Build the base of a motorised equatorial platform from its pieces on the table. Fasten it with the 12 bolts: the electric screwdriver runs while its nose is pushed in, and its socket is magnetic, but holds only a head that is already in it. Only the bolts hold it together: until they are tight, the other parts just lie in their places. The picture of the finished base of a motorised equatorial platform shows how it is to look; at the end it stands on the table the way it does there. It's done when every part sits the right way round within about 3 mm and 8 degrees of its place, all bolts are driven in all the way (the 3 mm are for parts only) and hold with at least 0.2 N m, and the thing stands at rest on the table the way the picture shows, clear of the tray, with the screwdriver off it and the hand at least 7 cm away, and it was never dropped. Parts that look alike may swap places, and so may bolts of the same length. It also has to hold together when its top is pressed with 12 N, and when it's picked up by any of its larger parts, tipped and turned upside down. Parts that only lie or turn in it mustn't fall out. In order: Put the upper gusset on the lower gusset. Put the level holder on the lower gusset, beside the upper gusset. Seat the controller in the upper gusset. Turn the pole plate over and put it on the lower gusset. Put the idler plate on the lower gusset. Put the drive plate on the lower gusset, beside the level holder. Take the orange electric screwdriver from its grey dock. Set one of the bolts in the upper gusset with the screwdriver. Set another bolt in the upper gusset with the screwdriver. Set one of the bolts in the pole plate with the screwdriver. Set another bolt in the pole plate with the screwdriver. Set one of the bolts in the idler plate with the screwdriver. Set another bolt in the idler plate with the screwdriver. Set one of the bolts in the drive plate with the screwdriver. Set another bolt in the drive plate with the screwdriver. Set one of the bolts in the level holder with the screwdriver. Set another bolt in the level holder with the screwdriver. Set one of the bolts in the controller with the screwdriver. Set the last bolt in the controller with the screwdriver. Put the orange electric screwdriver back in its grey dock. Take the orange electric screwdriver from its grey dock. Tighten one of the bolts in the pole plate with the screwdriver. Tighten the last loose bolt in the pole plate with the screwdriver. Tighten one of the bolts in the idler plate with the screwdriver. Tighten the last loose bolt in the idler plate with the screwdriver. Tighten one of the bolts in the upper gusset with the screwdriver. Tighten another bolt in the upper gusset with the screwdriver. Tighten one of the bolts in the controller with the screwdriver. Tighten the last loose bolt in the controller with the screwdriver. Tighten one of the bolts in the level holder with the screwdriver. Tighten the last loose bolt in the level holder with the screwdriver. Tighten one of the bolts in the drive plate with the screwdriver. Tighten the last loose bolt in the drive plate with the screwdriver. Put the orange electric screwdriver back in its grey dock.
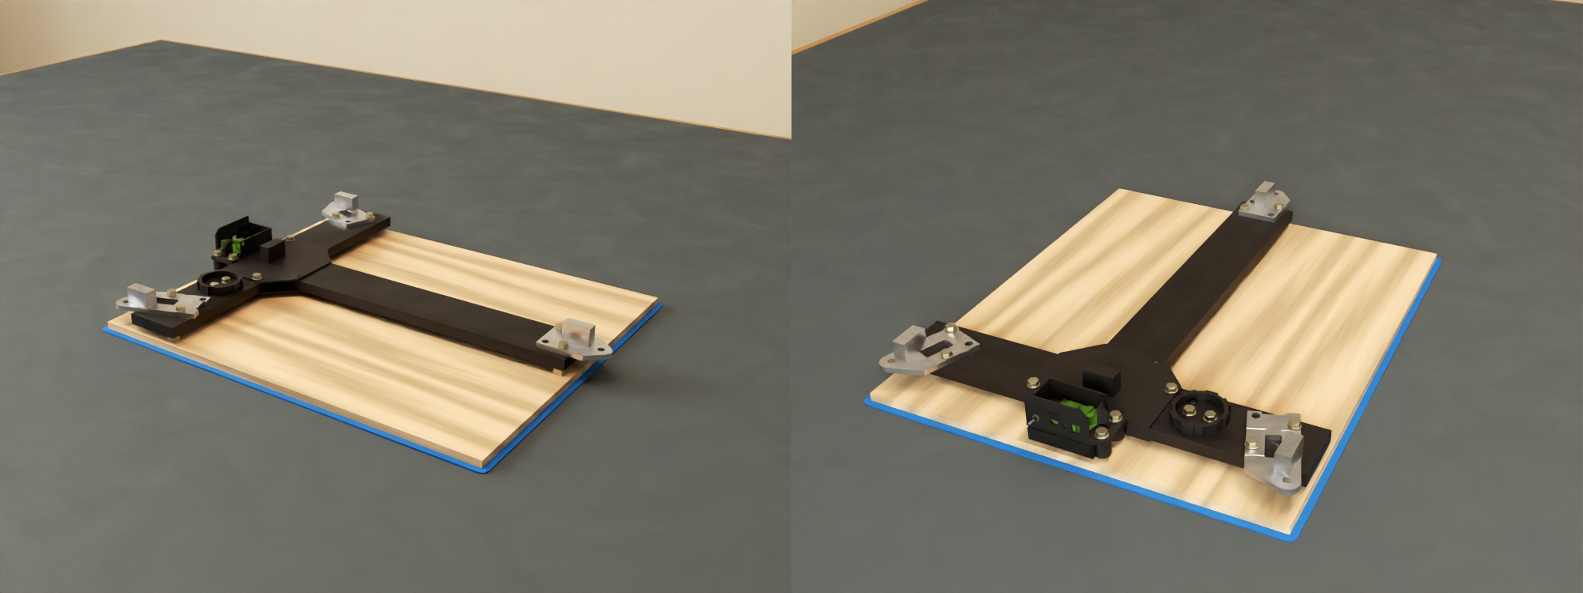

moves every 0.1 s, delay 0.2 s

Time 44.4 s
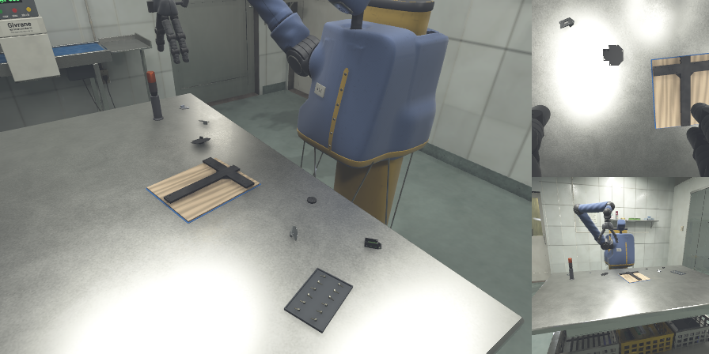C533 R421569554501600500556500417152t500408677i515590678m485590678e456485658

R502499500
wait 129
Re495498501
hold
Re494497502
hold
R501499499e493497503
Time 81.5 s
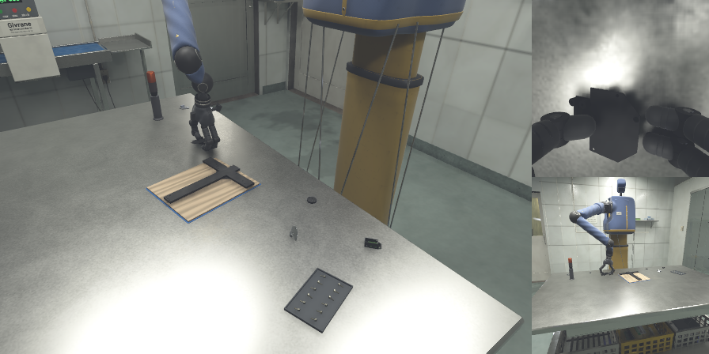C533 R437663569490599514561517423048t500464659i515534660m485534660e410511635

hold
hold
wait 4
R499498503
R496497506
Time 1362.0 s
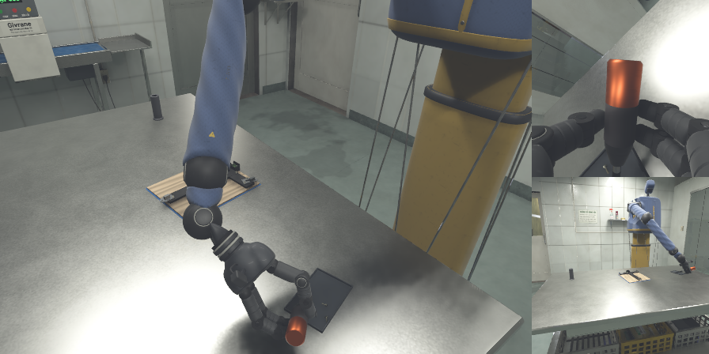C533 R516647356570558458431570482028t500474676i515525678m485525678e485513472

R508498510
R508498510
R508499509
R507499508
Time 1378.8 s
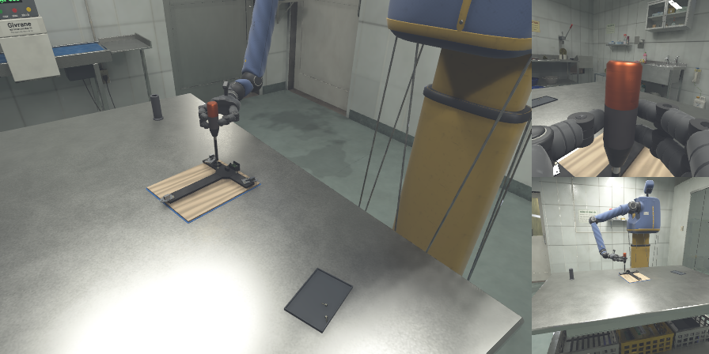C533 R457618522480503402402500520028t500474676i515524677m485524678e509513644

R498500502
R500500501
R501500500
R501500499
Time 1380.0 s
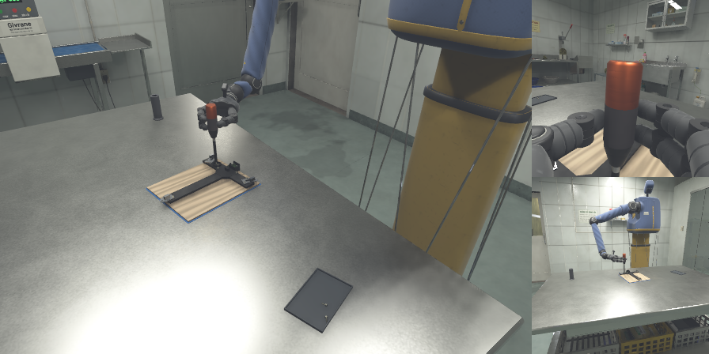C533 R456620523480503402402500520028t500474676i515524677m485524678e509514643

hold
hold
hold
hold
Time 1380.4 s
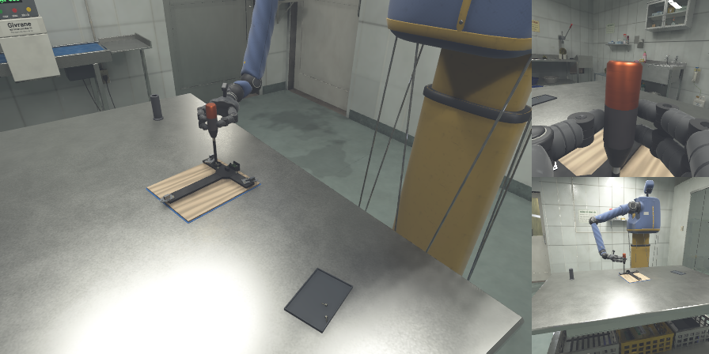C533 R456620523480503402402500520028t500474676i515524677m485524678e509514643

R501496499
R501494499
R501494498
R501495497
hold
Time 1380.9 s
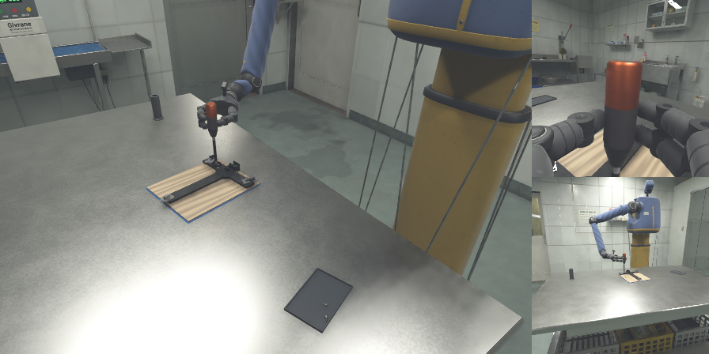C533 R455619523480503402402500520028t500474676i515524677m485524678e509514644

hold
Rm500485495
hold
hold
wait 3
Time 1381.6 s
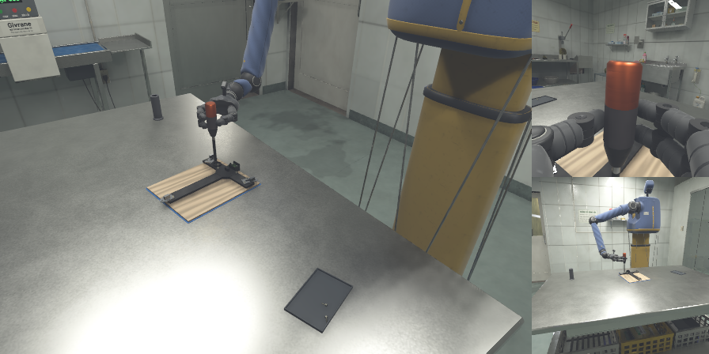C533 R455618523480503402402500520028t500474676i515524677m485524678e509513644

hold
hold
hold
hold
Rt500520492
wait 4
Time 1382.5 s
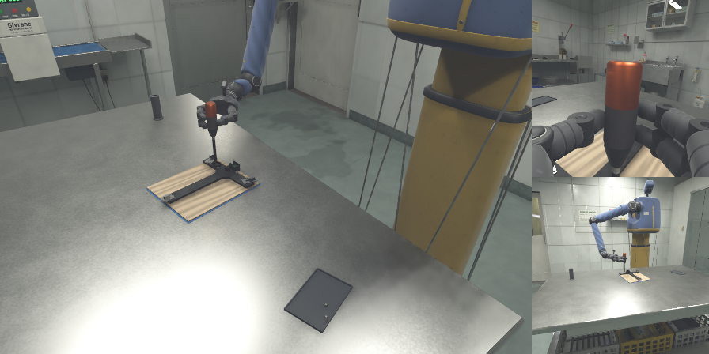C533 R455618523480503402402500520028t500474676i515524677m485524678e509513644

hold
hold
hold
hold
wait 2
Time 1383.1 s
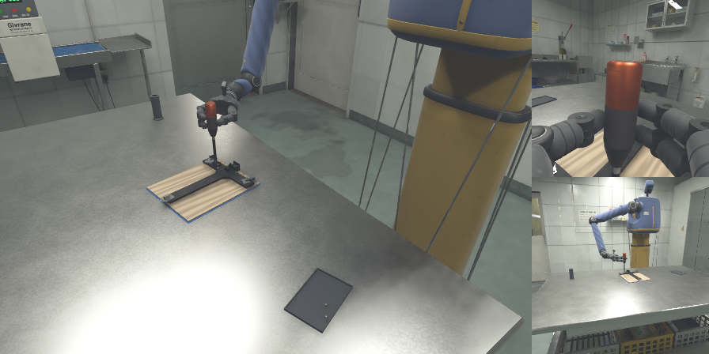C533 R455618523480503402402500520028t500474676i515524677m485524678e509513644

hold
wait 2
R502500500
R502502501
R502501501
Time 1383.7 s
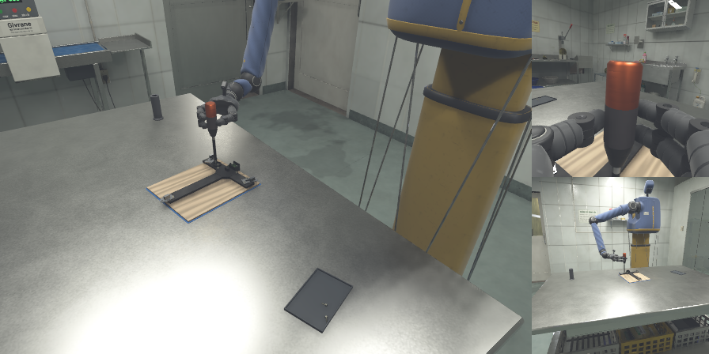C533 R455618523480503402402500520028t500474676i515524677m485524678e509513644

R501500501
R501500500
R502501500
hold
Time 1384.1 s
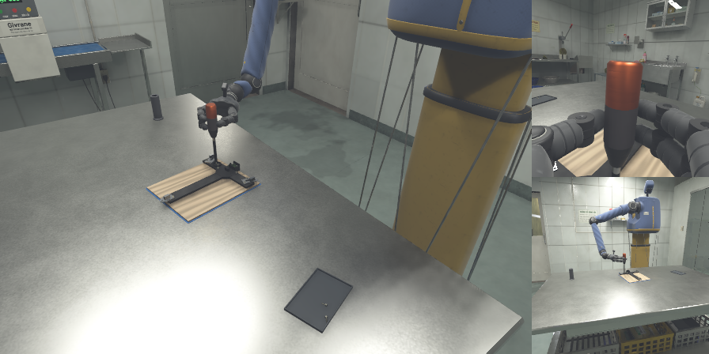C533 R456620523480503402402500520028t500474676i515524677m485524678e510514643

R501500500
R501500500
R501500500
R501500500
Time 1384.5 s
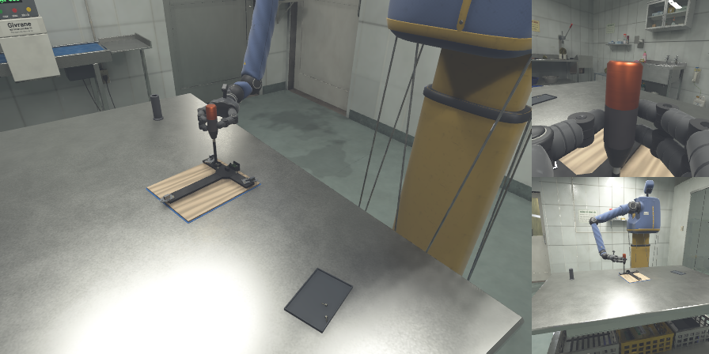C533 R456621523480503402402500520028t500474676i515524677m485524678e510515643

R502500499
R502500499
R502501500
R501498500
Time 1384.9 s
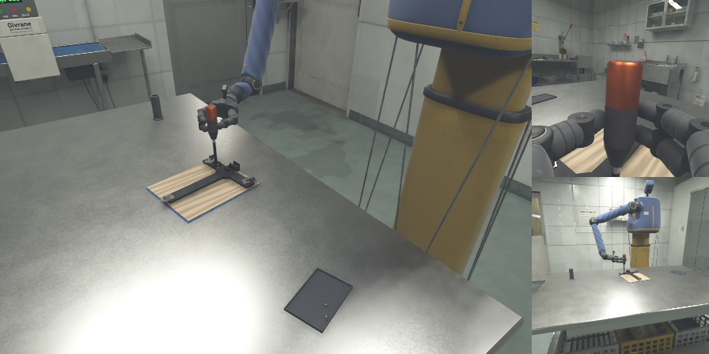C533 R456621523480503402402500520028t500474676i515524677m485524678e510516643

R502496499
R502497499
hold
hold
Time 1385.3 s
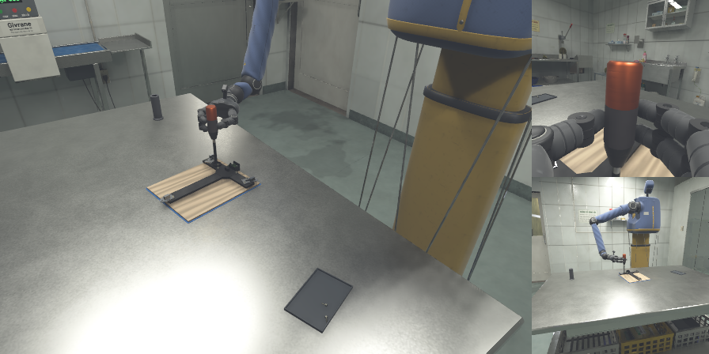C533 R456621523480503402402500520028t500474676i515524677m485524678e510516643

hold
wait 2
R501499500
R501501500
R502503500
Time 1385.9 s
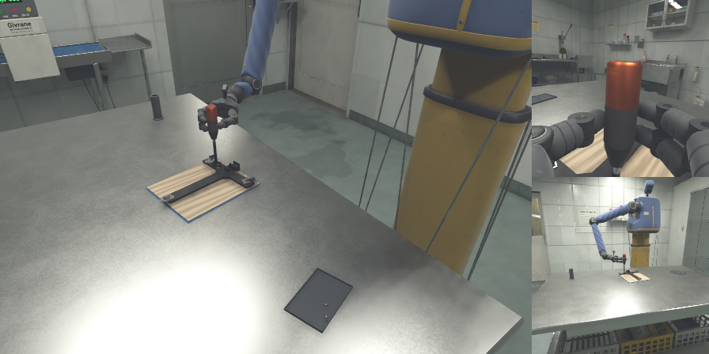C533 R456621523480503402402500520028t500474676i515524677m485524678e510516643

R502504500
Ri500485495
hold
hold
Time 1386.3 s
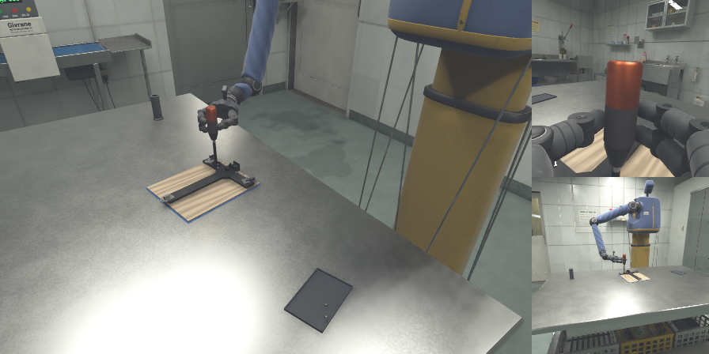C533 R456622523480503402402500520028t500474676i515525677m485524678e510517642

hold
hold
hold
R502502500
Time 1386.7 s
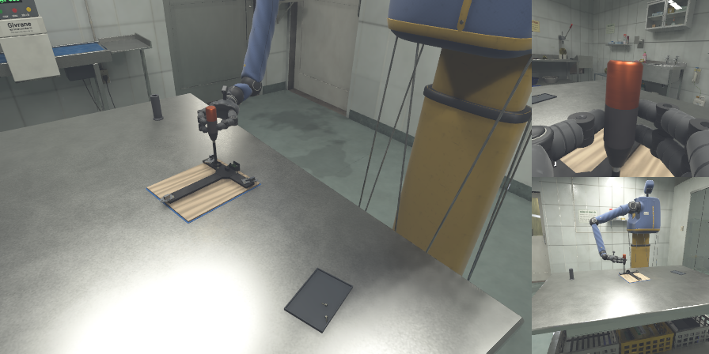C533 R455622523480503402402500520028t500474676i515525677m485524678e510517642

hold
hold
hold
hold
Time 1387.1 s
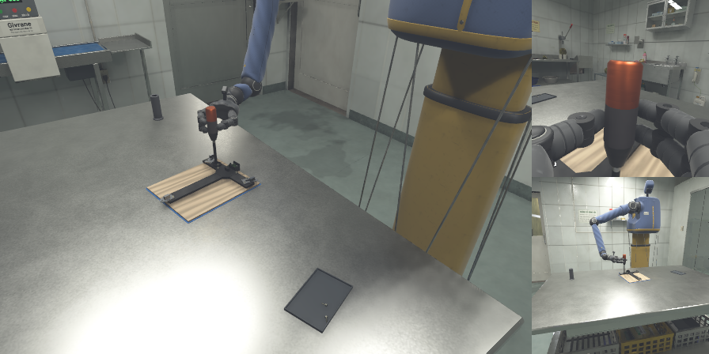C533 R455622523480503402402500520028t500474676i515525677m485524678e510517642

hold
hold
hold
Re531517517
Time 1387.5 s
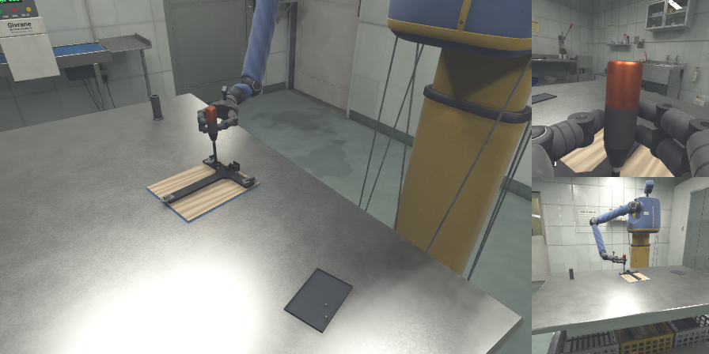C533 R455622523480503402402500520028t500474676i515525677m485524678e510517642

hold
R503499503
R502495503
R502492500
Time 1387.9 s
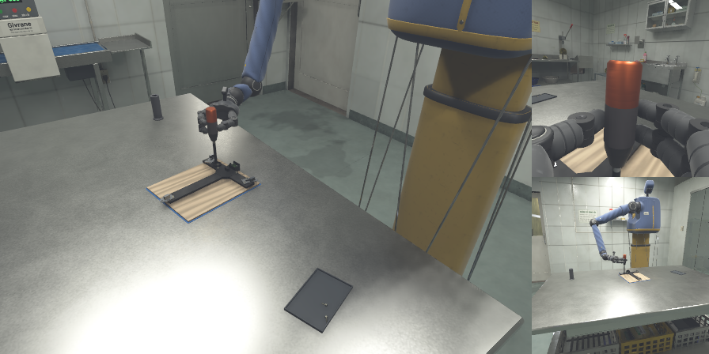C533 R456622523480503402402500520028t500474676i515525677m485524678e517520646

R502489498
R503487497
R504489497
R503493497
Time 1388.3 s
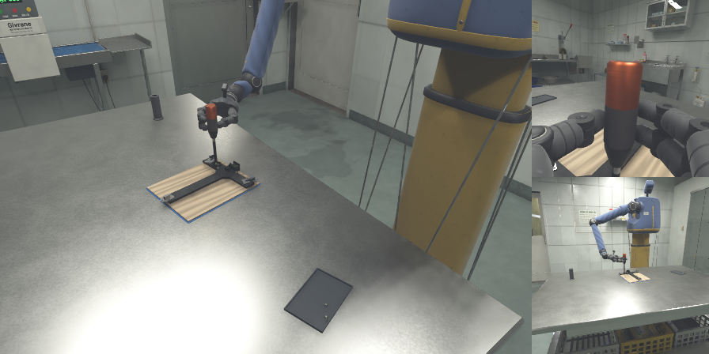C533 R456620523480503402402500520028t500474676i515524677m485524678e517518648

R502496499
hold
hold
hold
hold
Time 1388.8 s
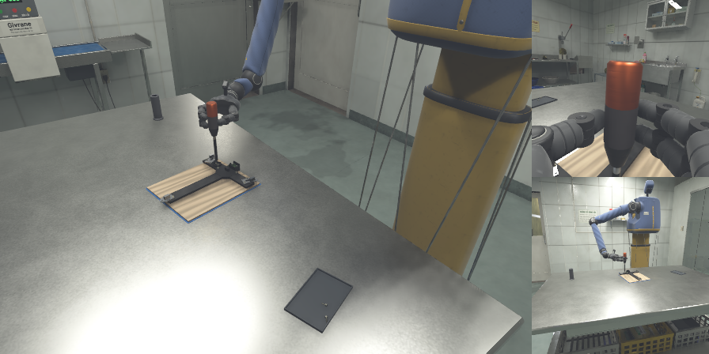C533 R456618522480503402402500520028t500474676i515524677m485524678e517516648

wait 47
R502496499
R502493498
R505490493501500501500
R509489487501500502500
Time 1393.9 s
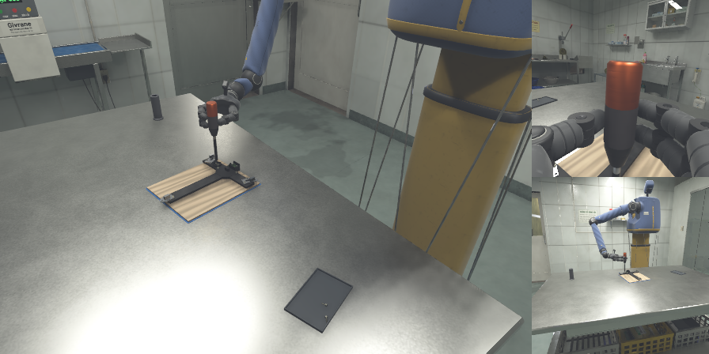C533 R457617522480503402402500520028t500474676i515524677m485524678e517516648

R514490480502500504500
R518491474504499505500
R522493467505499505500
R525496462505500505500e494504494
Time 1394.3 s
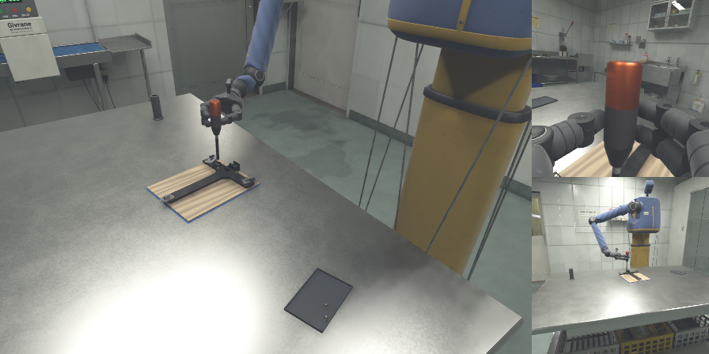C533 R461614515480505402402495520028t500474676i515524677m485524678e516513649

R527499460505500506500
R527500460505499506500
R527500460506499506500
R526500460506499506500
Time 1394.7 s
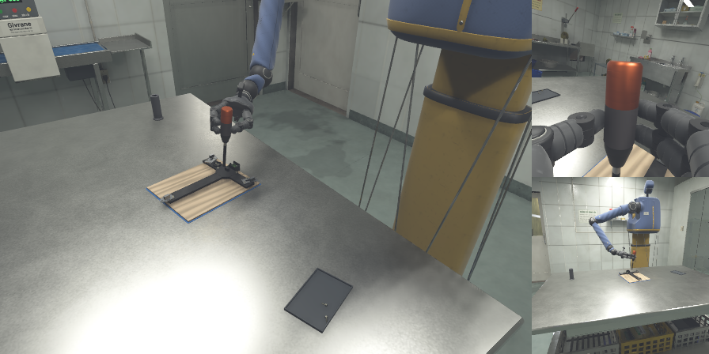C533 R472614496479511403403484519028t500474676i515524677m485524678e514517646

R527501460506499506500
R528501460506499506500e497518486
R528500459505499506500
R527501459505499506500
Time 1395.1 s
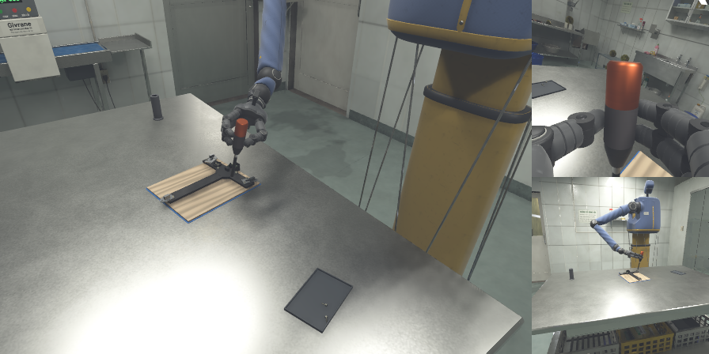C533 R482615480479517404405475517028t500474676i515524677m485524678e513522643

R528503459506499506500e497525481
R527502459506499506500
R527502459506499506500
R527503459506499506500
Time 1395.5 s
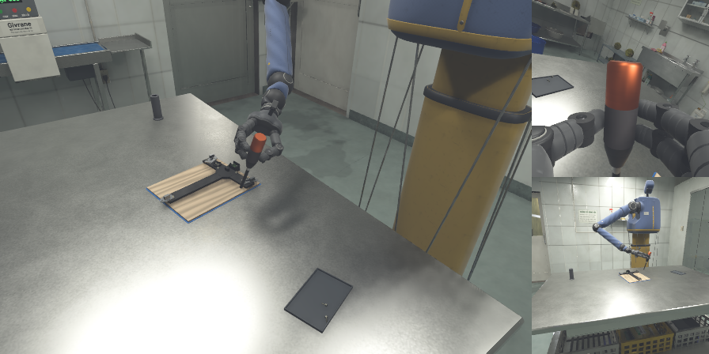C533 R493617462478522405407465513028t500474676i515524677m485524678e512533635

R528503459506498506500e499526473
R528503459506498506500
R528503459506499505500
R528503459506499505500e502529468
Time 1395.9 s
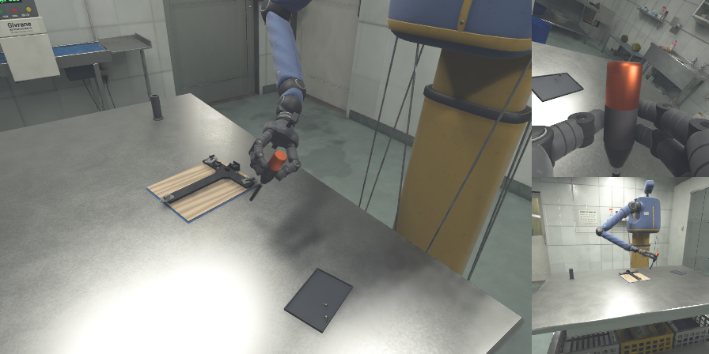C533 R505619444477528407411456508028t500474676i515524677m485524678e513546623

R528503460506498506500
R528504460506498506500e504527464
R528504460506499505500
R527504459506499505500e505526461
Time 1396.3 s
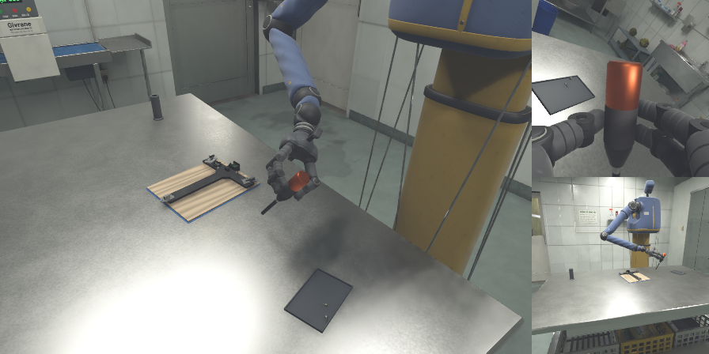C533 R516622426477534409415448502028t500474676i515524677m485524678e514560609

R527504458506498506500
R527504458506498506500e507524458
R527504458506498505500
R526505459506498505500e508520455
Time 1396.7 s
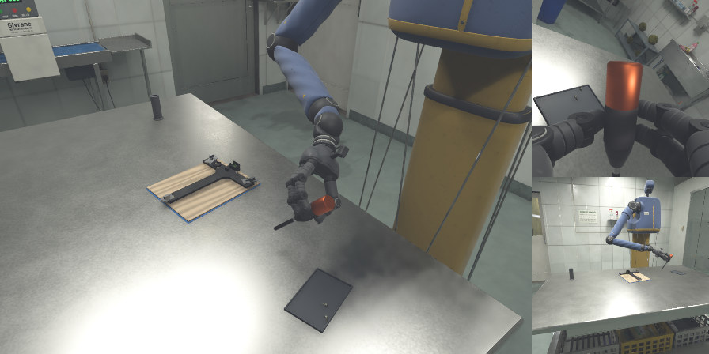C533 R528625407475540412420441495028t500474676i515524677m485524678e517573591

R527505459506498505500
R528505459506498505500e510517453
R529505459506497505500
R528506460506497505500e511513452
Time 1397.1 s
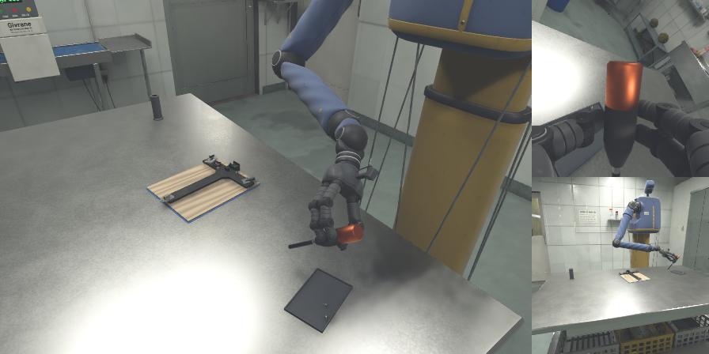C533 R540628387475547415425435487028t500474676i515524677m485524678e523585565

R528507461506498505500
R527505460506498506500e513509451
R527505461506497505500
R525507463506498505500e513504455
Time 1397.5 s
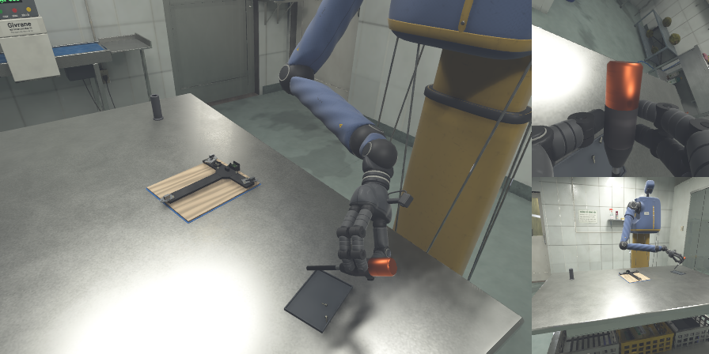C533 R550632371474551418430431479028t500474676i515524677m485524678e528589549

R521509470505498504500
R517510476504498503500
R513512485503499502500e508501480
R508510491
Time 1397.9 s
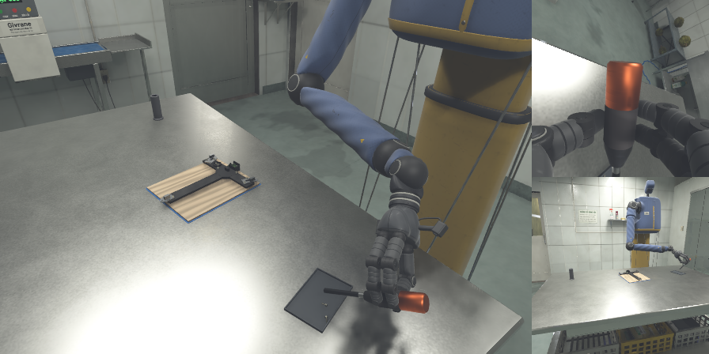C533 R559636356473556421436429471028t500474676i515524677m485524678e534592529

R503507497
R502504500
R502502501
hold
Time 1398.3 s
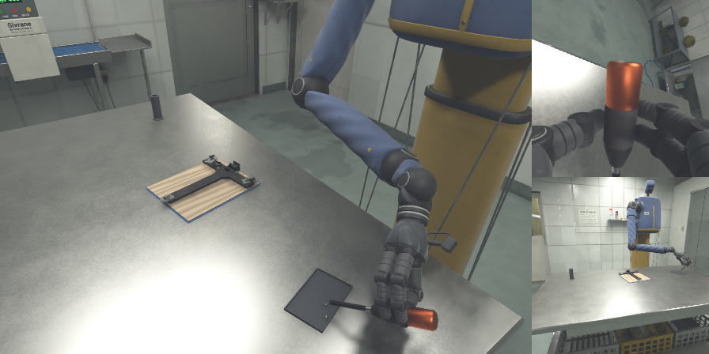C533 R562641352473557422437428470028t500474676i515524677m485524678e537592523

hold
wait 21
R501500500500500501500
R501503502501500501500
R502506503501500501500
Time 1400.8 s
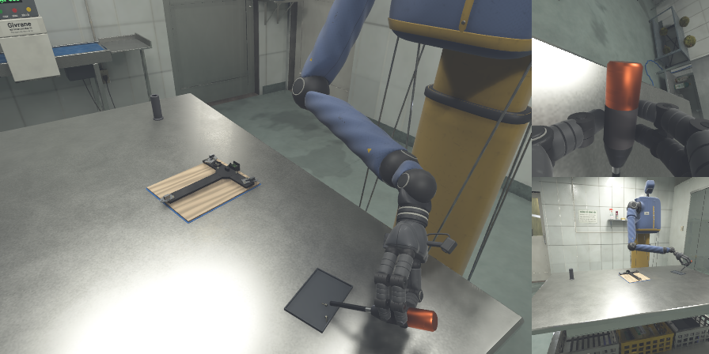C533 R562641353473557422437428470028t500474676i515524677m485524678e537592524

R502507504
R502507503
R501505502
R501502501
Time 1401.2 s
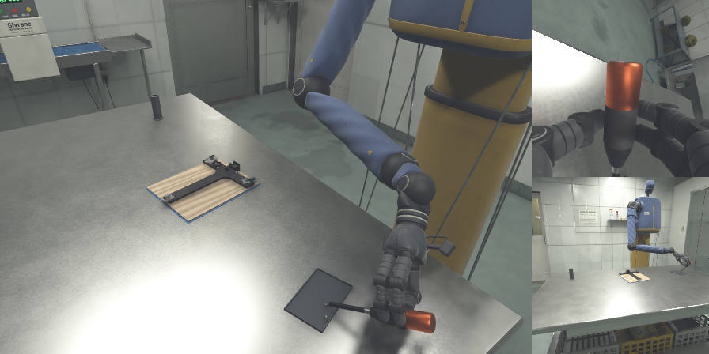C533 R562644354472557423438428469028t500474676i515524677m485524678e538593524

R499500501
R498499502e494498501
R498499502
R498499502
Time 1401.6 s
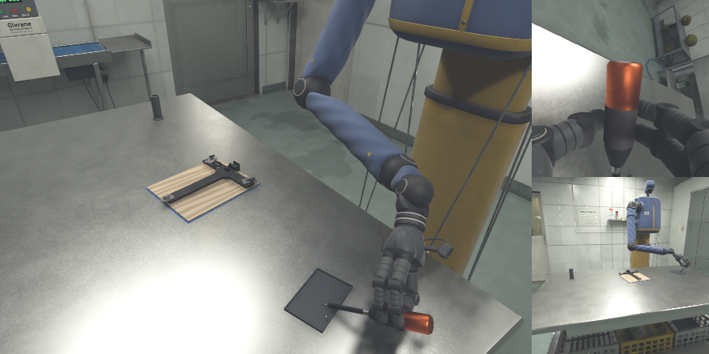C533 R562646355472557423438428469028t500474676i515524677m485524678e537593525

R499499502
R498498503
R497498503
R496499504
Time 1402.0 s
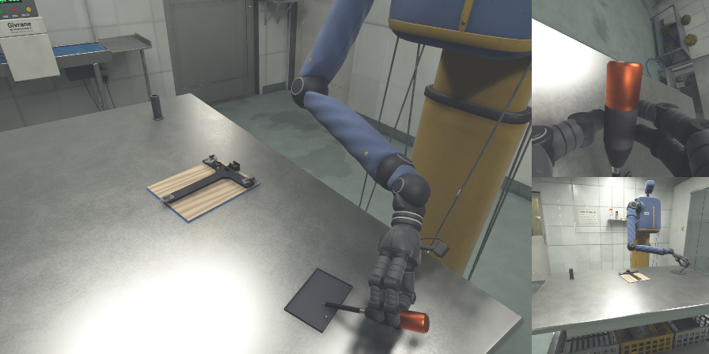C533 R560646355472557423438428469028t500474676i515524677m485524678e537593525

R496498505
R495498506
R493498506
R492499507
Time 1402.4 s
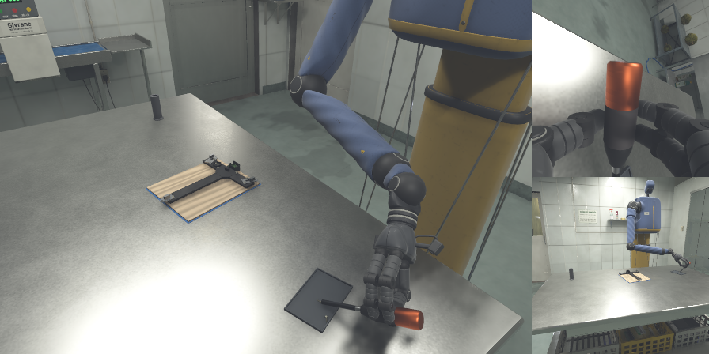C533 R558646357472557423438428469028t500474676i515524677m485524678e536592528

R491498507
R491498507e491496508
R492498506
R494499505
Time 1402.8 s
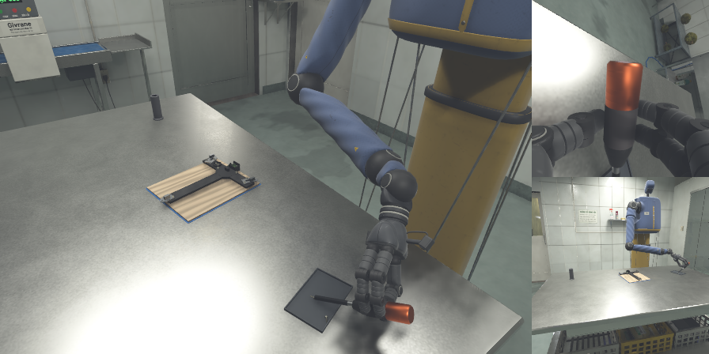C533 R554646361472557423438428469028t500474676i515524677m485524678e533591532

R496500504
R498500503
R500500502500499500500
hold
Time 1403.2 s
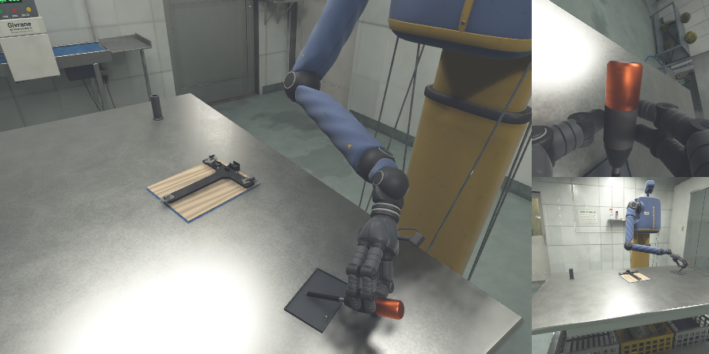C533 R551646362472557423438428469028t500474676i515524677m485524678e531591534

hold
hold
hold
hold
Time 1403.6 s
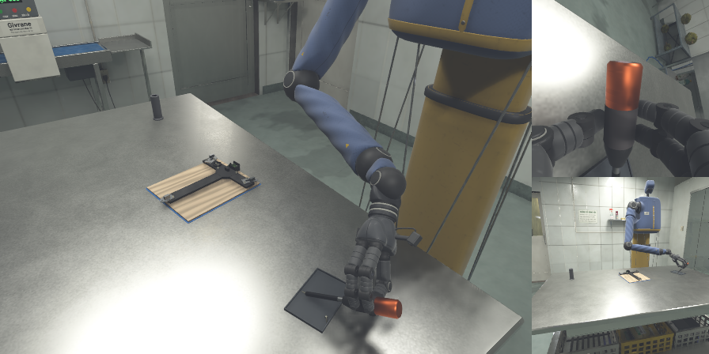C533 R551647363473557423438428469028t500474676i515524677m485524678e531591535

hold
R501498500
R500498500
R500499501
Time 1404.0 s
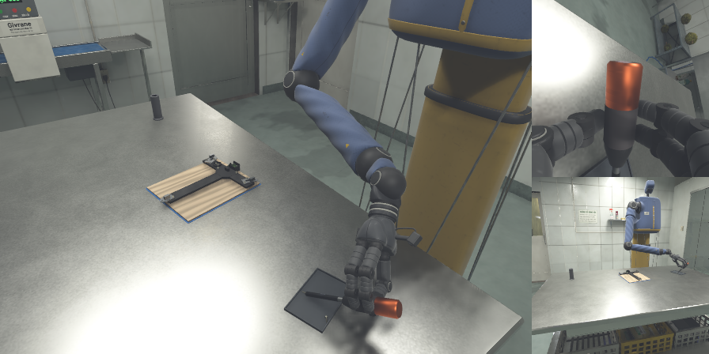C533 R551647363473557423438428469028t500474676i515524677m485524678e531591535

R500499501
R500498501
R500498501
R500499501
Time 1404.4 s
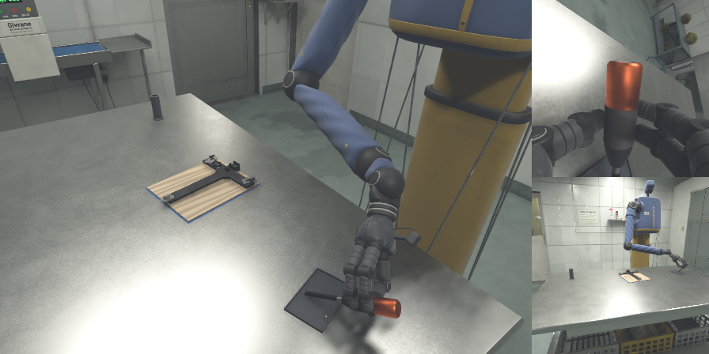C533 R550647363473557422438428469028t500474676i515524677m485524678e531590535

R500499501
R500498501
R500498501
R499498501
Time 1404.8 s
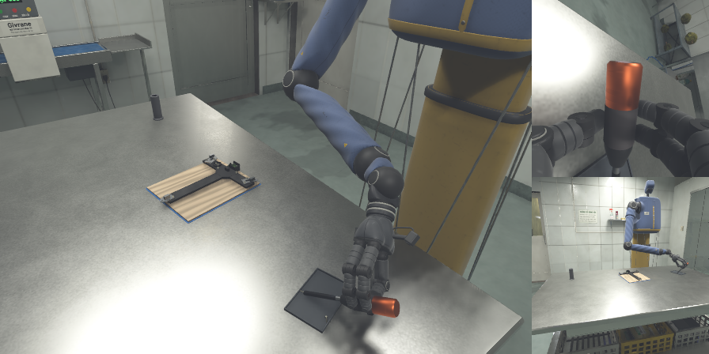C533 R550647364473557422438428469028t500474676i515524677m485524678e530590536

hold
hold
R501499500
hold
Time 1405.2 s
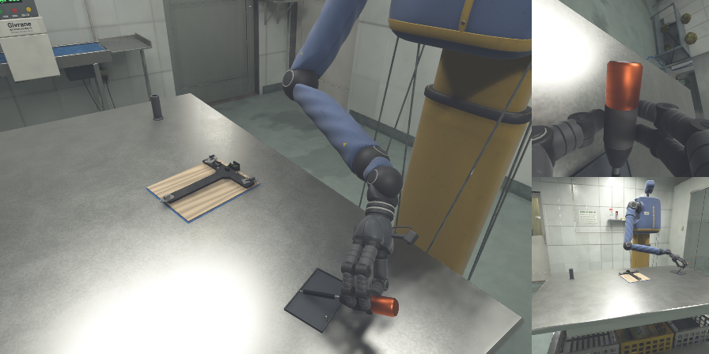C533 R549646364473557423438428469028t500474676i515524677m485524678e530590536

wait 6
R503499503500497501500
R507499509500492501500
R510499518500485500500
R512498526500478500500
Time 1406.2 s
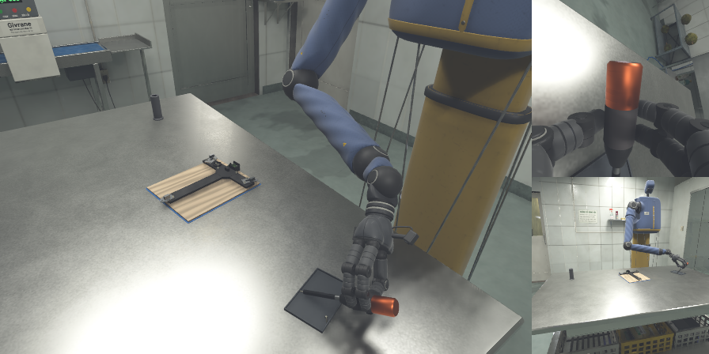C533 R550646364474557422439428468028t500474676i515524677m485524678e530590537

R510498531500474500500e457472532
R507498532500472499500
R503499530501472499500i500485495
R501499529501473499500
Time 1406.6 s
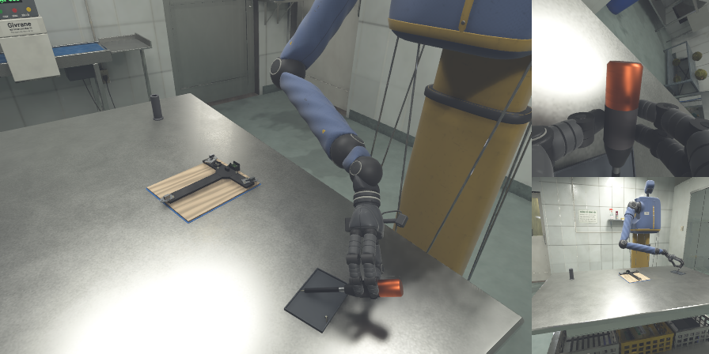C533 R554646374496557418452427452028t500474676i515524677m485524678e518583549

R498499528501474499500e462465506
R496498526501475499500
R492497524500476500500
R489497523501476500500
